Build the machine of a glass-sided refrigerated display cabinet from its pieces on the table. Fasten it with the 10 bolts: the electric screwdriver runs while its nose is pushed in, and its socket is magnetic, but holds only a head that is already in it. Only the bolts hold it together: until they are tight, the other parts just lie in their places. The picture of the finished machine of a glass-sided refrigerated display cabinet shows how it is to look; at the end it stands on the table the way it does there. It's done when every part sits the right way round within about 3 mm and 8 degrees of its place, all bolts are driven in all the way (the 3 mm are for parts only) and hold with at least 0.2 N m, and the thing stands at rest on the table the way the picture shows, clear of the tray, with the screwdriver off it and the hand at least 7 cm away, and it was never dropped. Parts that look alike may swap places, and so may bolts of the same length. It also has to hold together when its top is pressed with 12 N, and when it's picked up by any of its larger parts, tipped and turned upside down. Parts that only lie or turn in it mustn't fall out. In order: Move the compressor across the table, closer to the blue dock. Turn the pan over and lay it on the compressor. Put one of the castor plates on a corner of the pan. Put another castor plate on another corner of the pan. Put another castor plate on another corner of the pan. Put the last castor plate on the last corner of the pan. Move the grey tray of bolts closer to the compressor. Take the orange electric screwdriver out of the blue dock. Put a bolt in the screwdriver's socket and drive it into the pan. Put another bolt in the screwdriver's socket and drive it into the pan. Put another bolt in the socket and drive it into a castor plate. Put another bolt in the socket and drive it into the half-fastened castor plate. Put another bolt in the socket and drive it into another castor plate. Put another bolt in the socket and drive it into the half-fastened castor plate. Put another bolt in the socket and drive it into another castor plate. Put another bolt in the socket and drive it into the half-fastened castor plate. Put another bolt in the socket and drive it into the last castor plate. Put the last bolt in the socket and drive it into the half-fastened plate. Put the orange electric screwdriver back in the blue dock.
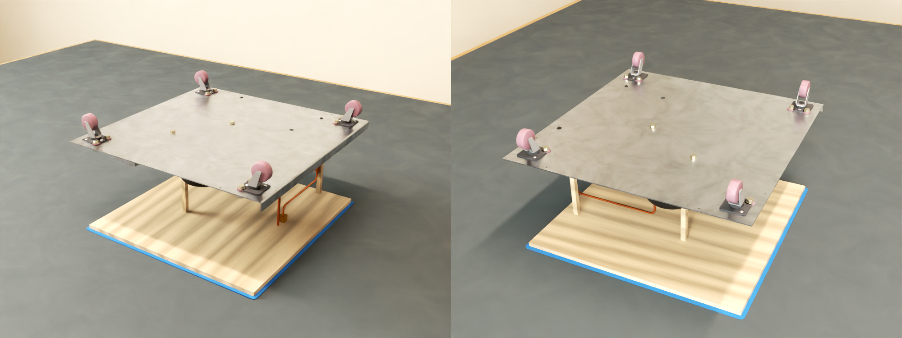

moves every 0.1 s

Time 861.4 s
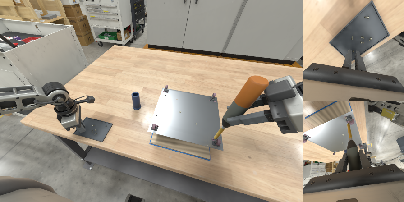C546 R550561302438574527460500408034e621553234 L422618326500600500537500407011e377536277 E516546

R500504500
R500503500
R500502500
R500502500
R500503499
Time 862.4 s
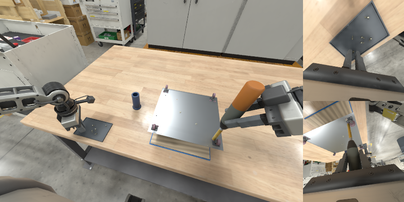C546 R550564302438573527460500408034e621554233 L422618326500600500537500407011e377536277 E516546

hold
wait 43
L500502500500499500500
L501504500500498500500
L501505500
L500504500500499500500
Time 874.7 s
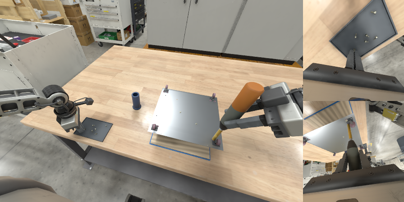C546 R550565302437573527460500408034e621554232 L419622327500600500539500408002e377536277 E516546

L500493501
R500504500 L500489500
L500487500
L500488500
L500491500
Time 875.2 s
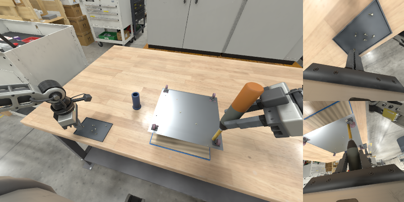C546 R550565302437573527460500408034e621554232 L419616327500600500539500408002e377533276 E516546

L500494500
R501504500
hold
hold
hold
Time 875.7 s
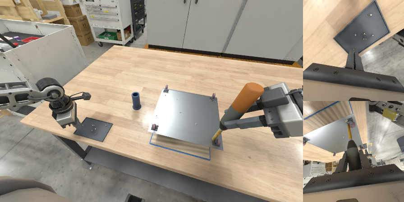C546 R550565302437573527460500408034e621554232 L419615327500600500539500408002e377532276 E516546

R500504500
hold
hold
hold
hold
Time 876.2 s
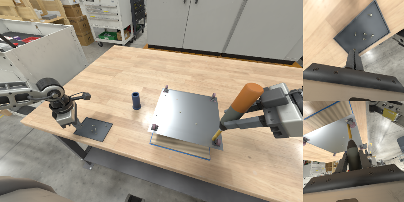C546 R550565302437573527460500408034e621554232 L419615327500600500539500408002e377532276 E516546

hold
R500504500
hold
hold
hold
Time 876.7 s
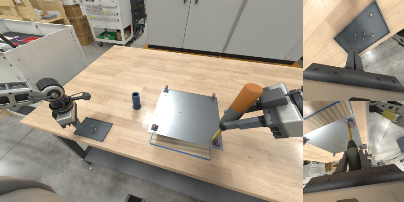C546 R550565302437573527461501408034e621554232 L419615327500600500539500408002e377532276 E516546

R501504500
hold
hold
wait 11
R500501500 L502499501500500499490
R499495500 L505498501500501497500
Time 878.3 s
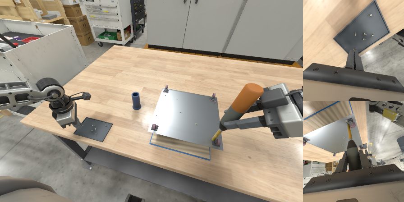C546 R550565302437573527460500408034e621554232 L419615327500600500539500408002e377532276 E516546

R495490503500499499500 L510496502501502494500
R487485507500498500500 L515495503501504491500
R477482512501497501500 L520493504501505489500
R469487516500496500500 L524490505501505486500
R467490518500495500500 L527489505501506484500
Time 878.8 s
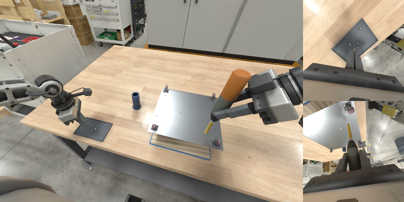C546 R541559307437574524465500406034e616555247 L429611329518598501531495405001e376531275 E516546

R469492516501495501500 L528489505501507484500
R472492514501496501500 L529489505502506484500
R474493514500496501500 L529488505502506483500
R474493514500496500500 L529488504501507483500
R474493514500497500500 L528488504501507484500
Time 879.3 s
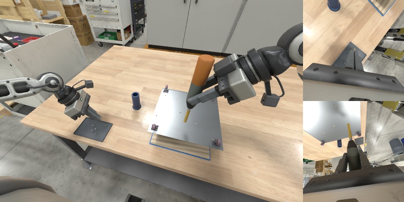C546 R525555315435573518473500404034e605555265 L444605332548588499517490402001e377534277 E516546

R474492513501497500500 L528487504501506484500
R474492514501496500500 L528487504501506483500
R474492514500496501500 L528487504502507483500
R474493513500496501500 L528487504502507483500
R474493513501496500500 L528487504501506484500
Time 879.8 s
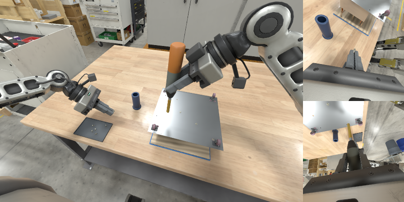C546 R510552323433573513480500402034e593551277 L460597334572569493500490400001e380543280 E516546

R474492514501497500500 L528487503501506484500
R474492514500497501500 L527487503502506484500
R474493513500496501500 L526487503501507484500
R475493513501496500500 L526486504501507484500
R476493512500497500500 L525486504501506484500
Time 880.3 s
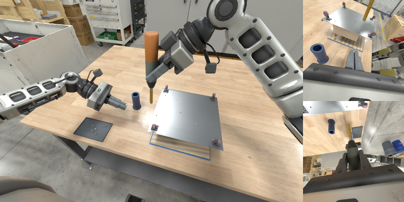C546 R496548331433573509487500401034e580546286 L475590336588545484485494401001e387556284 E516546

R478494511500497500500 L522488503501505485500
R479494511500497500500 L519490502501504488500
R482495510501497501500 L515492502501504491500
R486498507501498501500 L510494501501503493500
R490501505 L506497501
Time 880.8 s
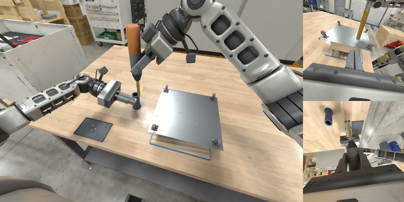C546 R485546336432573505493500400034e569542291 L484585337594525478477500403001e395564288 E516546

R493502504500499500500 L503499500500500499500
R496504503
R498506501
R499505500
hold
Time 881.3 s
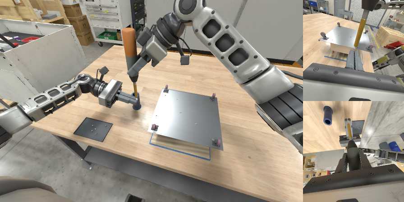C546 R483549337432573505494500400034e566542291 L485585337594525478477500403001e395565288 E516546

R500499500
L499499500
hold
hold
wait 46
R500500500
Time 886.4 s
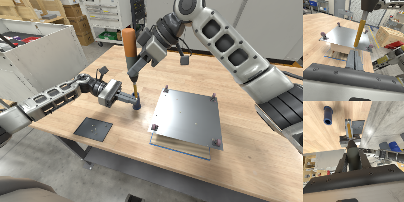C546 R483549337432573505494500400034e566542291 L485585337594525478477500403001e395565288 E516546

R500503500
R499504500
R500504500
R500503499
R500502499
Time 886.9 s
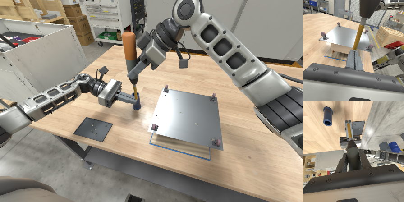C546 R482552337432573505494500400034e567544291 L485585337594525478477500403001e395565288 E516546

R500502500
R500503500
R500498500
hold
hold
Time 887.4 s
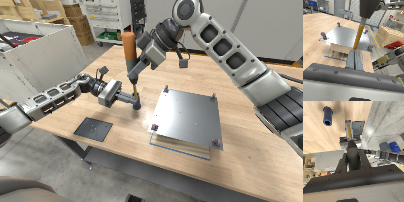C546 R482552338432573505494500400034e566544291 L485585337594525478477500403001e395565288 E516546

hold
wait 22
R501500500500502500500
R502500499500506500500
R502501499500510500500
R501500500500514500500
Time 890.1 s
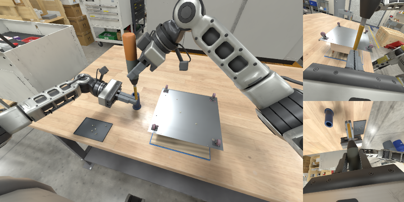C546 R483552337433573511485500401034e568545290 L485585337594525477477500403001e395565288 E516546

R501500501499517500500
R501499501499518500500
R501499501500518500500
R501500501500517500500
R501500500499517500500
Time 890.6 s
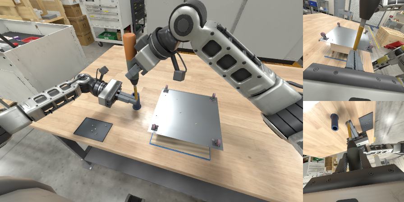C546 R483552338440573532453500412034e571546289 L485584337594525478477500403001e395565288 E516546

R501499500499518500500
R501498500500518499500
R500498500500518499500
R501499500499518500500
R501499500499517500500
